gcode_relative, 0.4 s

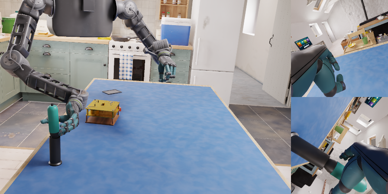R 619 -297 148, 34 -93 -10, 94 35 -5, 96, tips 15 -13 123, 20 101 126, 4 107 126, -12 107 122. L 552 203 260, 33 -25 -91, -92 11 -37, 4, tips 17 -33 106, 18 -61 108, 7 -43 74, -10 -40 66. Base. Camera 1627 -514 567, -83 48 -28, 49 87 6

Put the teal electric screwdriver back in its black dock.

T1 G91 G1 X-19.2 Y53.1 Z5.5
T2 G91 G1 X0.0 Y0.0 Z0.0 A0.0 B0.0 C0.0 S4.5
